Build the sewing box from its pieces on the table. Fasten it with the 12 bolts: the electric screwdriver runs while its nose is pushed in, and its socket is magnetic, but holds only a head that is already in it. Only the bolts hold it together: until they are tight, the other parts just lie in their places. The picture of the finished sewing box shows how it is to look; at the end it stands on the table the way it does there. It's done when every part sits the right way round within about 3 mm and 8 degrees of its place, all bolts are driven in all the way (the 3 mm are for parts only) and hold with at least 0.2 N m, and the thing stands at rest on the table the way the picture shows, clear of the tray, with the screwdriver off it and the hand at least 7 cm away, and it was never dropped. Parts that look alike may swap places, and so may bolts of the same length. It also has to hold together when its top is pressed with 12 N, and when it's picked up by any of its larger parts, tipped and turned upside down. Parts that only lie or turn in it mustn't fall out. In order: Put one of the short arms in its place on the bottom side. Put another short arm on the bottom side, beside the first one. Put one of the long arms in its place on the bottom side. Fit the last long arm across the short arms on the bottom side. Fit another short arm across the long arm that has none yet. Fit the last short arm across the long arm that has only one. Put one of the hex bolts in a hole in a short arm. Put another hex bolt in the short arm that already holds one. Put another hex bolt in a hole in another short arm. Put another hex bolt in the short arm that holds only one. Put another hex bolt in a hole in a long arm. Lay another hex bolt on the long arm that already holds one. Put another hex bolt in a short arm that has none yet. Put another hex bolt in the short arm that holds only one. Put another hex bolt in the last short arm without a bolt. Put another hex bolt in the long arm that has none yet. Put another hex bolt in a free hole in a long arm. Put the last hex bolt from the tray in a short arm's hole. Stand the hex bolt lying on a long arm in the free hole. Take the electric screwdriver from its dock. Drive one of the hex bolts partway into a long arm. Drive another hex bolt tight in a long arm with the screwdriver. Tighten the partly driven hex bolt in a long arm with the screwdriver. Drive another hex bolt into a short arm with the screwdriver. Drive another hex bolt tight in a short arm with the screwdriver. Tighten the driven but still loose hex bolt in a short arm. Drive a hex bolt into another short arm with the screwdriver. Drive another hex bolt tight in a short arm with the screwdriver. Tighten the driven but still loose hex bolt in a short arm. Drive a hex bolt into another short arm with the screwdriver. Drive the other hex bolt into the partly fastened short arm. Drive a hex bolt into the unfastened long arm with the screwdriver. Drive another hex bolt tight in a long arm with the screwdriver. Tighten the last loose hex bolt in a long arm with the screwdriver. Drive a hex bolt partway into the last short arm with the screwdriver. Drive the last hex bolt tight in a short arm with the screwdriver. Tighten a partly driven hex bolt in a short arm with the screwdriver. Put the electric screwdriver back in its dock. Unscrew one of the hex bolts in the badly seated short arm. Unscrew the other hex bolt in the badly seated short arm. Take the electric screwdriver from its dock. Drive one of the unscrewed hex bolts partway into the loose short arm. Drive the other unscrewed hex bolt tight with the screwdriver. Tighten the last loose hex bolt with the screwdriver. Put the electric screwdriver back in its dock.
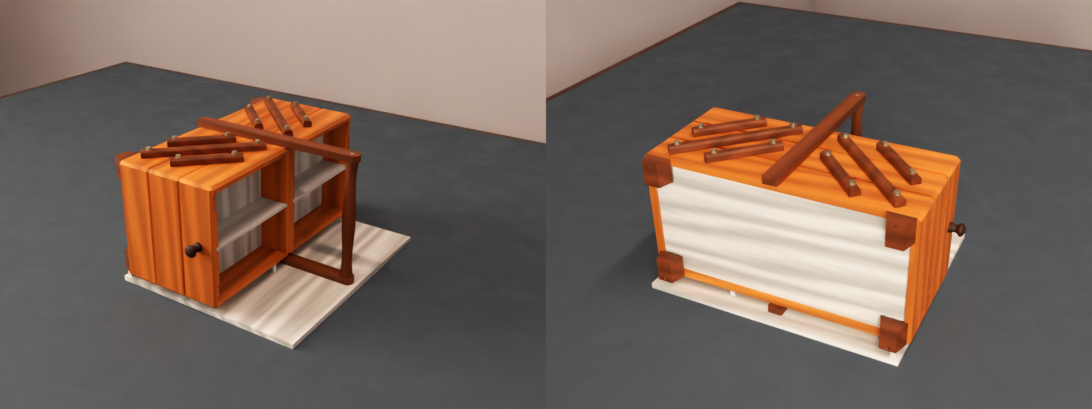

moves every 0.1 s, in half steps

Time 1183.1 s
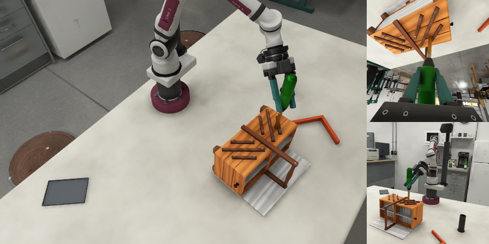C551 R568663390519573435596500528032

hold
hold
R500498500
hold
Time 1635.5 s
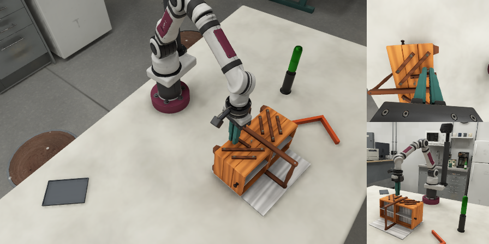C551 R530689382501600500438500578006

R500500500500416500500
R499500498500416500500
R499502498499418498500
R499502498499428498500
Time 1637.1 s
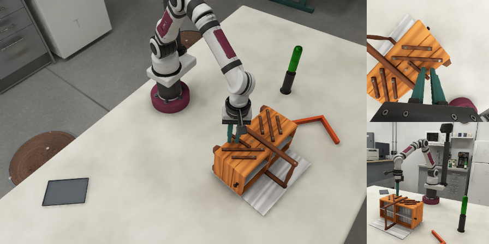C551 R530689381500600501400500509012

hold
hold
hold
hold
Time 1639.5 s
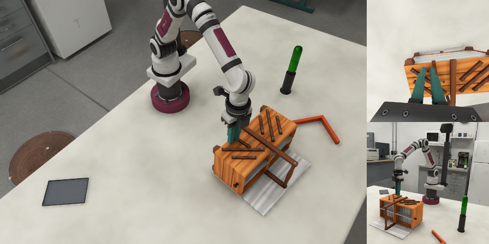C551 R530689382500600498590501544012

R500500500502582499500
R499502498500582500500
R500502500500582500500
R498500501500584500500
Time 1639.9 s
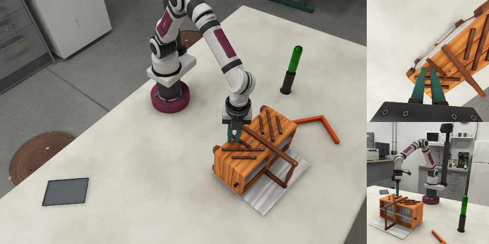C551 R530689382500600498599500484012

R498500501500584500500
R500500500500582500500
R502500499500582500500
R500500500500584500500
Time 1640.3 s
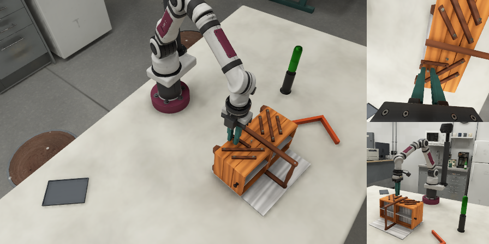C551 R531689382499600499571500429012

R500500500499584498500
R500500500499582498500
R500500500500582500500
R500500500500584500500
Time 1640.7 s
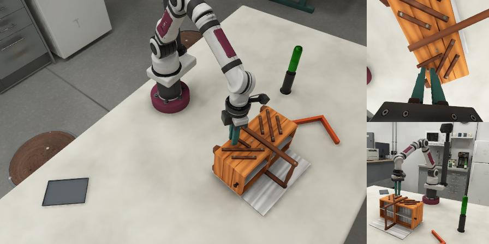C551 R531689381499600499516499401012

R500500500500584500500
R500500500500584500500
R500500500500582500500
R500500500499582498500
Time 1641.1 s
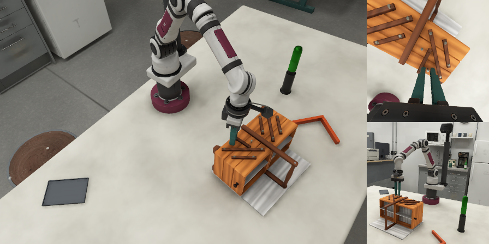C551 R530689381498600500456499410012

R500500500499582498500
R501500502500576500500
R501500502500546500500
R500500500500516500500
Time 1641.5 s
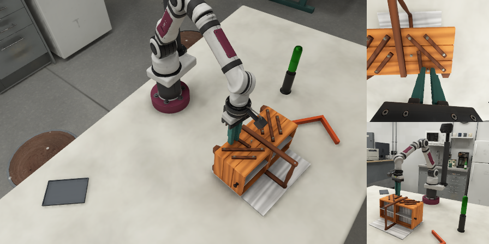C551 R530689381499600500418499443012

hold
hold
hold
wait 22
R500498500
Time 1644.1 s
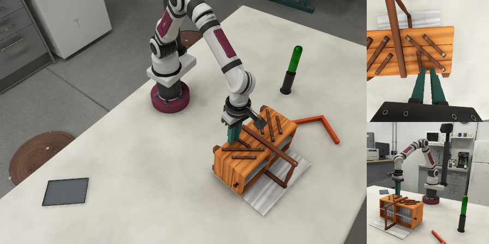C551 R530689381499600500417499444012

hold
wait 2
R500498500
hold
hold
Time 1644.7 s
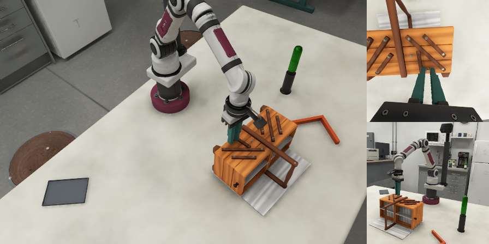C551 R530688381499600500417499444012

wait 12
R502502499
hold
hold
hold
hold
hold
hold
hold
R500500500500500500494
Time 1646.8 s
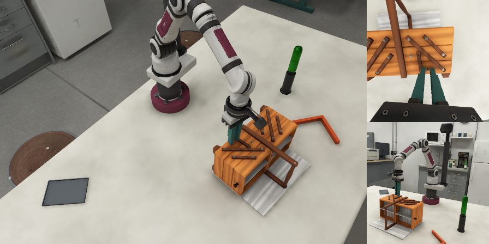C551 R530689381499600500417499444012

hold
hold
R500500500500500500497
hold
hold
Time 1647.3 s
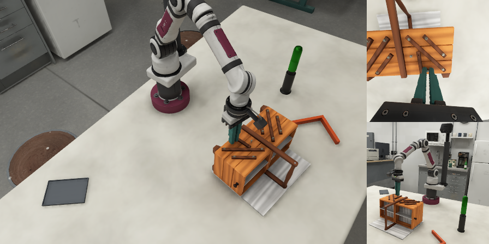C551 R530689381499600500417499444006

R500500500500500500504
hold
hold
hold
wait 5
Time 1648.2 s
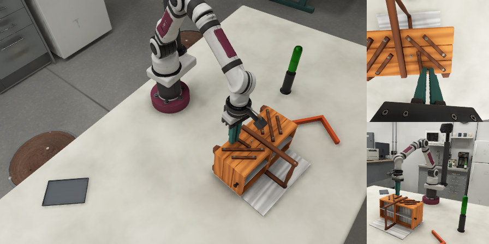C551 R530689381499600500417499444006

hold
R500500500500496500500
R500500500500468500500
R500500500500438500500
